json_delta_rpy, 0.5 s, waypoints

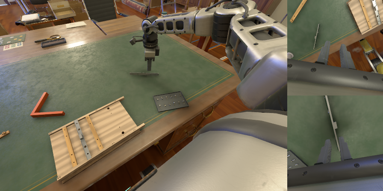R 538 -369 58, 0 0 -100, 81 -58 0, 20. L 388 254 255, -1 -1 -100, -70 -71 1, 25. Base. Head -34 50. Camera 104 -43 458, 54 -36 -77, -55 -83 0

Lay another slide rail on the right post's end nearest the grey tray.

{"right": {"position": {"x": -0.9, "y": 0.4, "z": -45.9}, "rotation": {"roll": -0.2, "pitch": -0.4, "yaw": -0.5}}, "left": {"grip": 0.22}, "base": {"forward": -0.1, "left": 0.0, "turn_left": 0.0}}
